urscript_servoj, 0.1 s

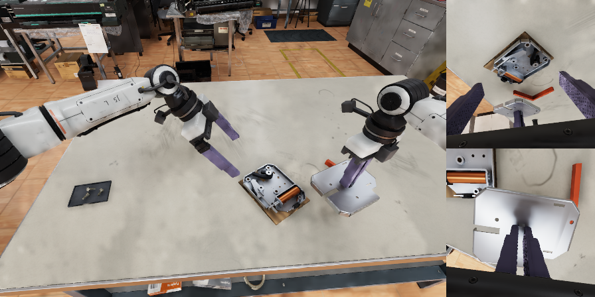R joints 60 45 -56 81 67 -99 0, 525 -322 874, -1 0 -100, 48 -88 0, 9. L joints 76 23 -79 69 -75 65 128, 565 -8 930, 0 -61 -79, 100 0 0, 128. Torso joints 382. Base. Camera 152 3 1354, 71 3 -70, 4 -100 0
servoj([1.0430, 0.7770, -0.9703, 1.4152, 1.1730, -1.7198, -0.0038]) # right
rq_move(237) # right
servoj([1.3302, 0.4027, -1.3860, 1.1965, -1.3096, 1.1281, 2.2306]) # left
rq_move(1) # left
set_torso([0.382])
set_base([0.000, 0.000, 0.0000])

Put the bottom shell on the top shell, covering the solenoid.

servoj([1.0474, 0.7240, -0.9601, 1.4032, 1.1500, -1.7404, 0.1812]) # right
rq_move(254) # right
servoj([1.3268, 0.3939, -1.3851, 1.1858, -1.3065, 1.1265, 2.2261]) # left
set_base([0.000, 0.000, 0.0002])
